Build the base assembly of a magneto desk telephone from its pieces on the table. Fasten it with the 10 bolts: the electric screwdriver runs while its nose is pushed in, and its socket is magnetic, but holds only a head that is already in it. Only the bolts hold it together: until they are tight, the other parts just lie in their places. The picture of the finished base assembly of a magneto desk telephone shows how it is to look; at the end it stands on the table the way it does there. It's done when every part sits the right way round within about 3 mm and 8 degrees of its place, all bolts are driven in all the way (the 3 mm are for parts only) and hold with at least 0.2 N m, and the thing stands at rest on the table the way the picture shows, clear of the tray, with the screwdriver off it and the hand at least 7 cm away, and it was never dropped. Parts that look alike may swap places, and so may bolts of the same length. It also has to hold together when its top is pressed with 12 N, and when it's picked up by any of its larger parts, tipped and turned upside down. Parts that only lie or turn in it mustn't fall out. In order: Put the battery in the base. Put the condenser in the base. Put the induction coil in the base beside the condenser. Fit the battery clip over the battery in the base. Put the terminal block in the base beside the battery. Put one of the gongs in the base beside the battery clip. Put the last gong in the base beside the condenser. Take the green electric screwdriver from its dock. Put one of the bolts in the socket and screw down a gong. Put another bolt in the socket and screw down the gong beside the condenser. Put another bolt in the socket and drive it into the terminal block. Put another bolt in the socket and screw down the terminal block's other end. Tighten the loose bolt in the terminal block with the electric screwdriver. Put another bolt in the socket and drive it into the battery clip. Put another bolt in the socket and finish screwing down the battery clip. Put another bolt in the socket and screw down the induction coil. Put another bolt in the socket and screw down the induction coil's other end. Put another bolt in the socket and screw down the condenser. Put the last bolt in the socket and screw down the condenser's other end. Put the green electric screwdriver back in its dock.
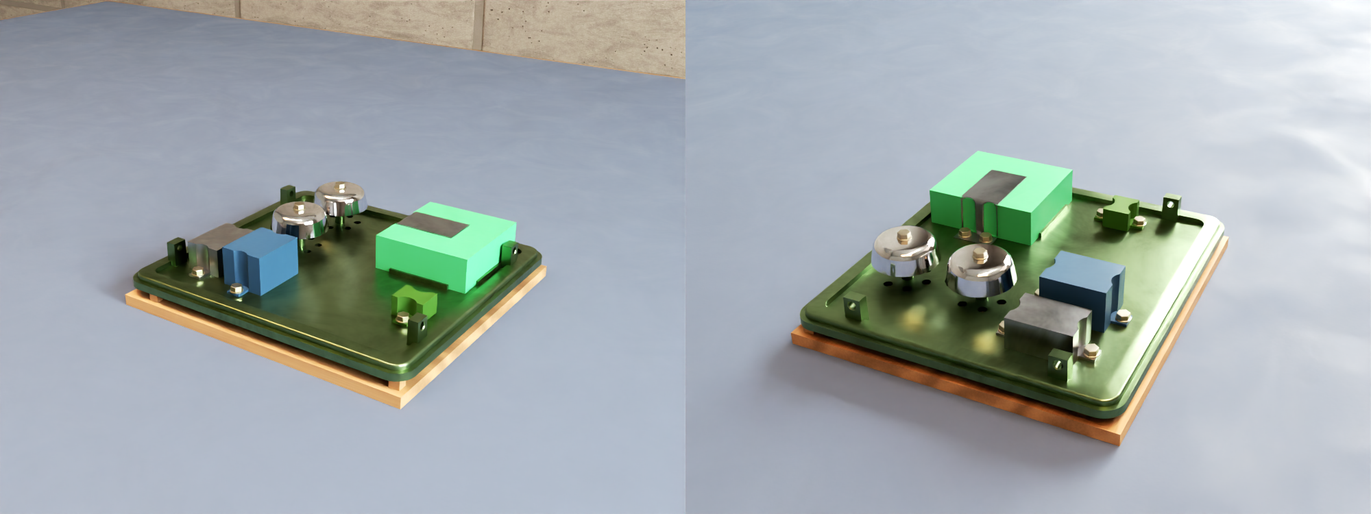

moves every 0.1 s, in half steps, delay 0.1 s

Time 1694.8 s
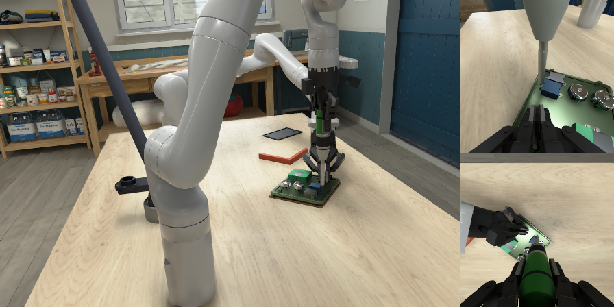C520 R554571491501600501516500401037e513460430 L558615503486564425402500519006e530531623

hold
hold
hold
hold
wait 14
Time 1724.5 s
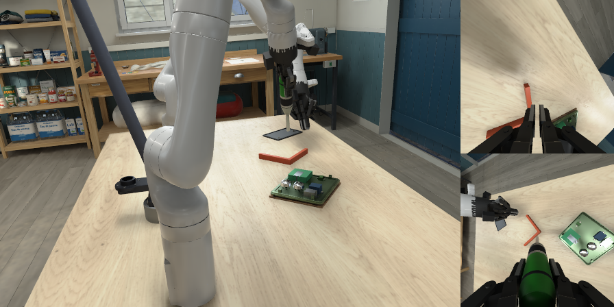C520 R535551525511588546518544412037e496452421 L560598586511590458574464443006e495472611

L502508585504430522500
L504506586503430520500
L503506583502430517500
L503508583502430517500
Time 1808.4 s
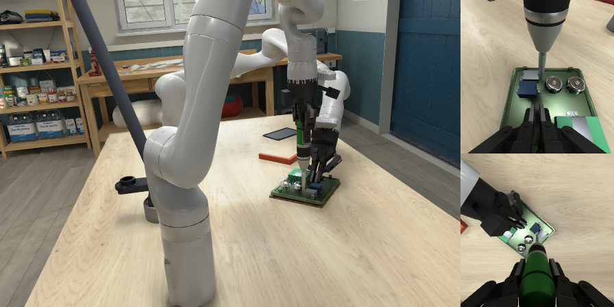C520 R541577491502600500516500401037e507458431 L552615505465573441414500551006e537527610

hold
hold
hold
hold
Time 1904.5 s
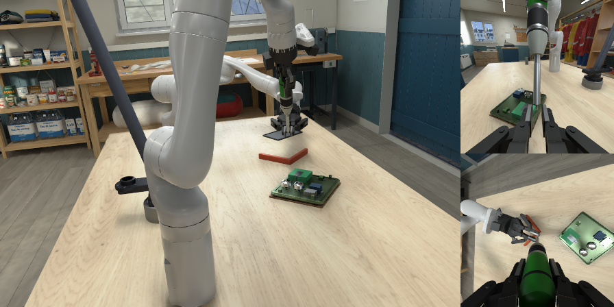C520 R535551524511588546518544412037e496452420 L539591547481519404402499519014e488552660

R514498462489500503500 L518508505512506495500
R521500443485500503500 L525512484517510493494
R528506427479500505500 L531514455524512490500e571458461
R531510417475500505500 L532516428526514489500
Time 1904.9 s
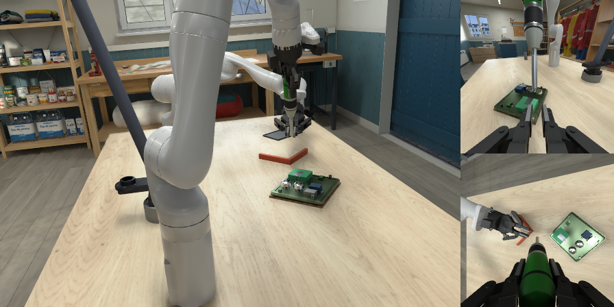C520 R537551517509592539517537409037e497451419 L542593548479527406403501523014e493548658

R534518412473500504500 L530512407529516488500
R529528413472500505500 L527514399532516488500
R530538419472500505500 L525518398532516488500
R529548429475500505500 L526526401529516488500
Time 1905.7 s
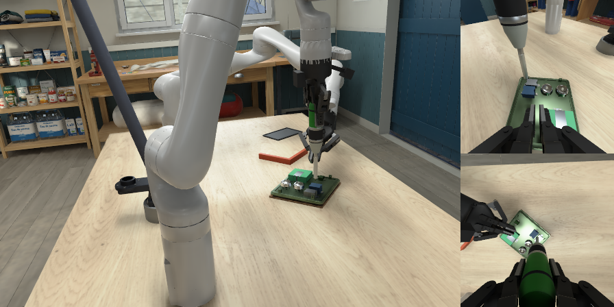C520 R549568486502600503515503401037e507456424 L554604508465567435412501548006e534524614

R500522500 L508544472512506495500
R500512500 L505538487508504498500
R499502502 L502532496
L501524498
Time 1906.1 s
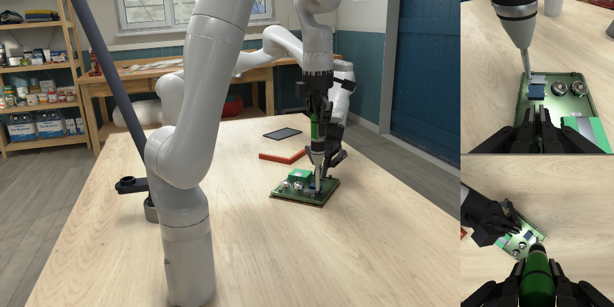C520 R550572485502600501515500401037e509457426 L555612503464573442415500552006e538524606

L500516500
L500510500
L500506500
L500508500
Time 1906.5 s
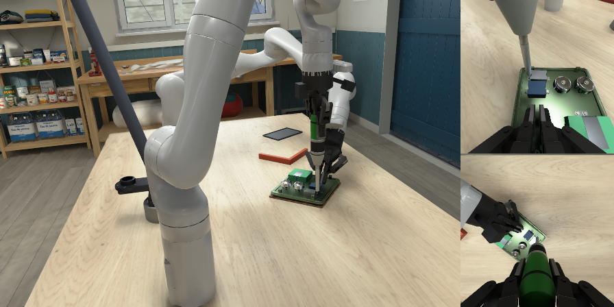C520 R549572485502600501516500401037e509457426 L555615502465573442415500552006e538526606

hold
hold
hold
hold
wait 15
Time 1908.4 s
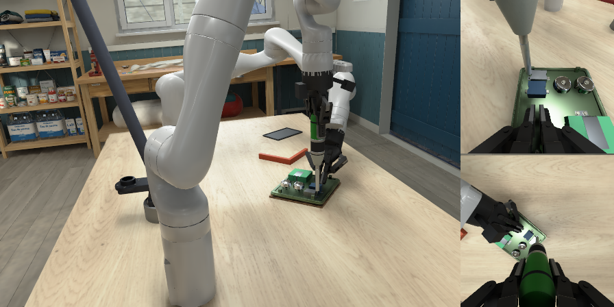C520 R549572485502600501516500401037e509457426 L555615502465573442415500552006e538526606

hold
hold
hold
hold
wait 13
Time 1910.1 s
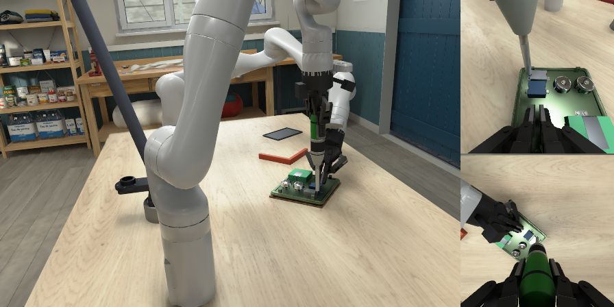C520 R549572485502600501516500401037e509457426 L555615502465573442415500552006e538526606

hold
hold
hold
hold
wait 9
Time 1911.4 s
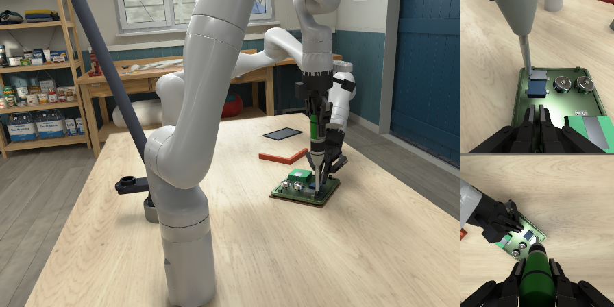C520 R549572485502600501516500401037e509457426 L555615502465573442415500552006e538526606

hold
hold
hold
hold
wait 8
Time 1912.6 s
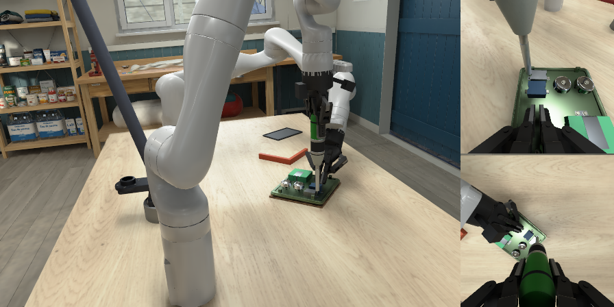C520 R549572485502600501516500401037e509457426 L555615502465573442415500552006e538526606

hold
hold
hold
hold
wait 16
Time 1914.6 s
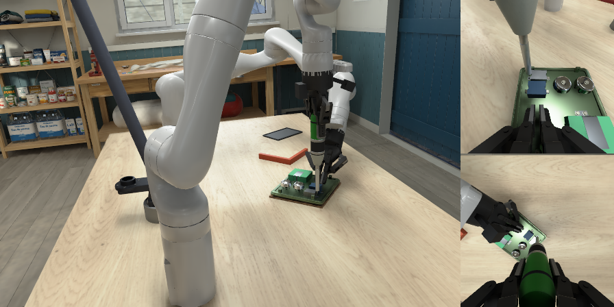C520 R549572485502600501516500401037e509457426 L555615502465573442415500552006e538526606

hold
hold
hold
hold
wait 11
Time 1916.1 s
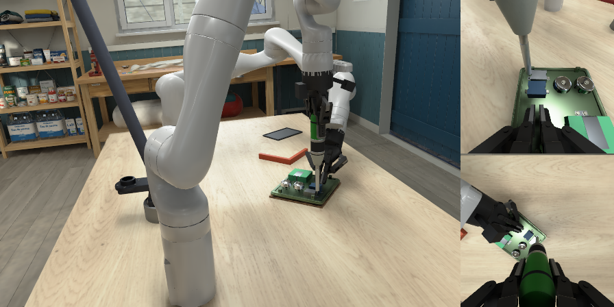C520 R549572485502600501516500401037e509457426 L555615502465573442415500552006e538526606

hold
hold
hold
hold
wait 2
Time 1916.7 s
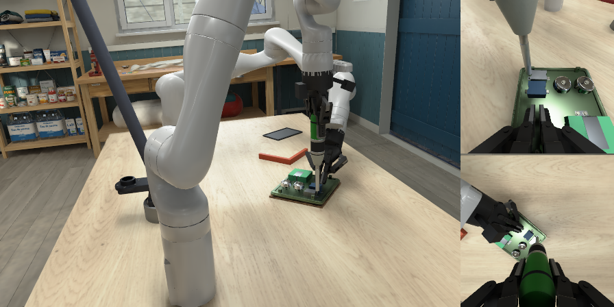C520 R549572485502600501516500401037e509457426 L555615502465573442415500552006e538526606

hold
hold
hold
hold
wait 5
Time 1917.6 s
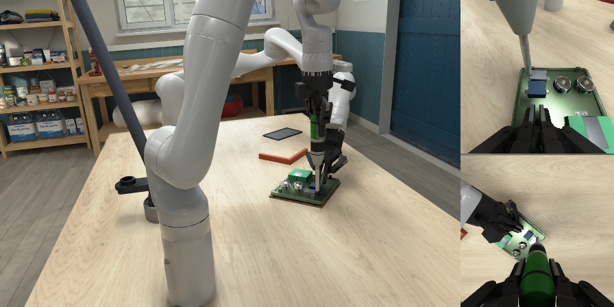C520 R549572485502600501516500401037e509457426 L555615502465573442415500552006e538526606

hold
hold
hold
hold
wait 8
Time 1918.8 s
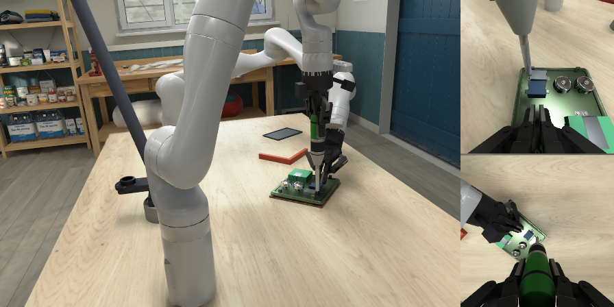C520 R549572485502600501516500401037e509457426 L555615502465573442415500552006e538526606

hold
hold
hold
hold
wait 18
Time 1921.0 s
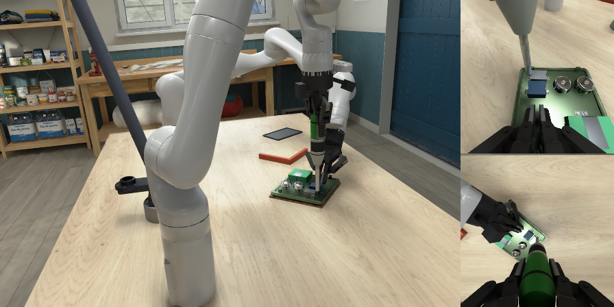C520 R549572485502600501516500401037e509457426 L555615502465573442415500552006e538526606

hold
hold
hold
hold
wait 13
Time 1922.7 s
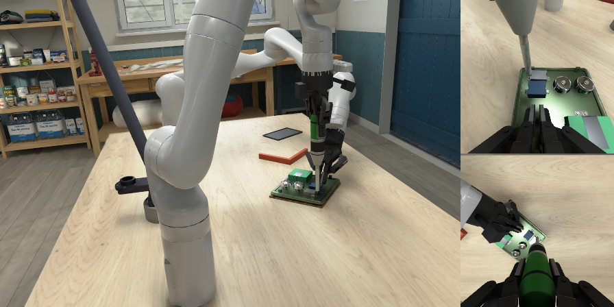C520 R549572485502600501516500401037e509457426 L555615502465573442415500552006e538526606

hold
hold
hold
hold
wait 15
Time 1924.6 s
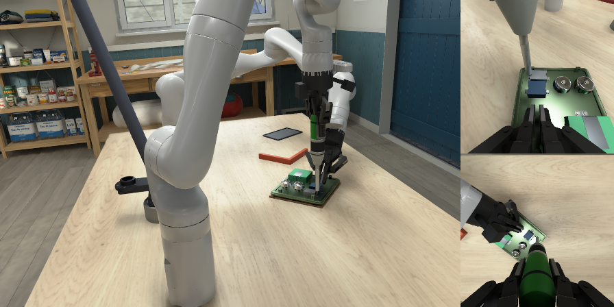C520 R549572485502600501516500401037e509457426 L555615502465573442415500552006e538526606

hold
hold
hold
hold
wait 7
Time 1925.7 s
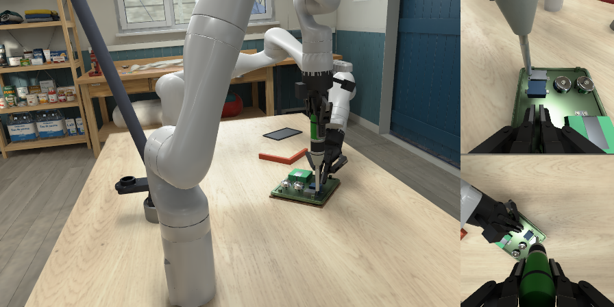C520 R549572485502600501516500401037e509457426 L555615502465573442415500552006e538526606

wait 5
L499508502
hold
hold
hold
hold
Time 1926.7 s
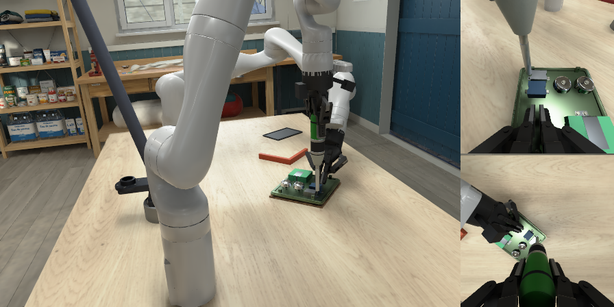C520 R549572485502600501516500401037e509457426 L555615502465573442415500552006e538526606

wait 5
R501498498
R503500499
R503502499
R502504501
R500506500
R500508500
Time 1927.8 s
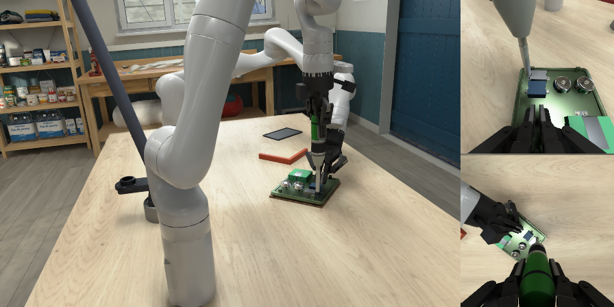C520 R550573485502600501516500401037e509457427 L555615502465573442415500552006e538526606

R500506500
R500504500
R500502500
R500502500
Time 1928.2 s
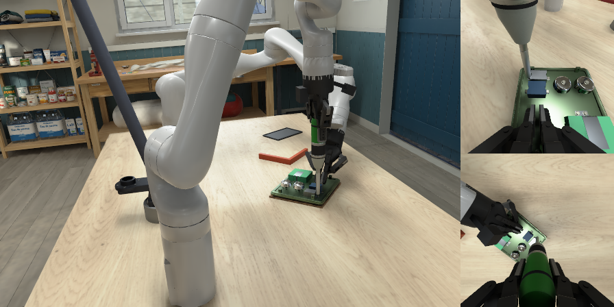C520 R550575485502600501516500401037e510458427 L555615502465573442415500552006e538526606

R500500500
R500500500
hold
hold
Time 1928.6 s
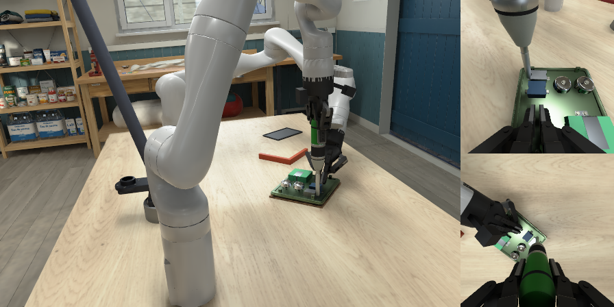C520 R550576485502600501516500401037e510458427 L555615502465573442415500552006e538526606

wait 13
R500498500
R500500500
R501500503
R500500504
R501500503
R500500500
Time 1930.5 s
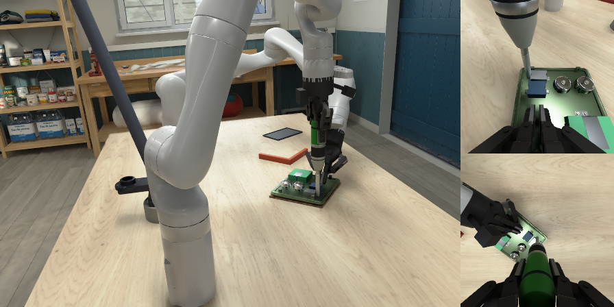C520 R550576486502600500515500401037e510458428 L555615502465573442415500552006e538526606

R499500497
hold
hold
hold
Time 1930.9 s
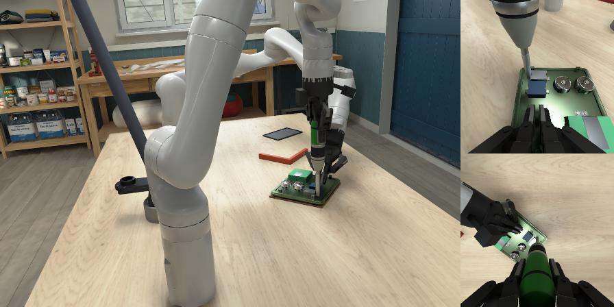C520 R550576485502600501516500401037e510458427 L555615502465573442415500552006e538526606

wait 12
R500502500
R502506501
R502510501
hold
hold
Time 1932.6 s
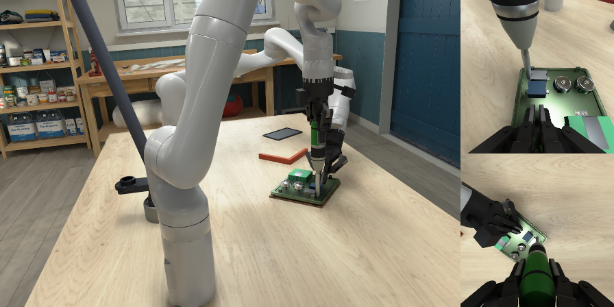C520 R550576485502600500516500401037e511458428 L555615502465573442414500552006e538526606

R500506500
R500508500
hold
hold
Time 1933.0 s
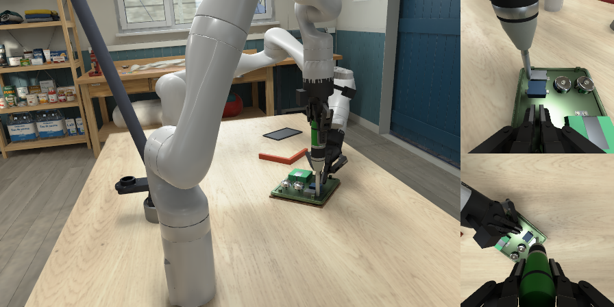C520 R550577485502600500516500401037e511458428 L555615502465573442414500552006e538526606

hold
hold
R497510501
R498508499
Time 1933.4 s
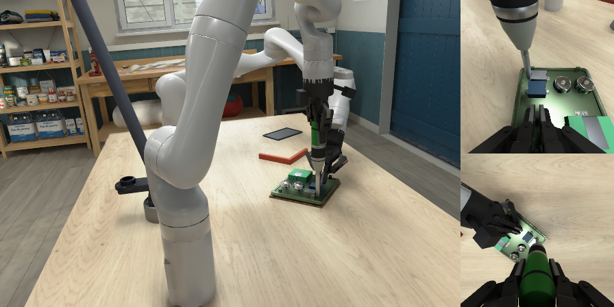C520 R550577485502600500516500401037e511458428 L555615502465573442414500552006e538526606

hold
hold
R498508499
hold
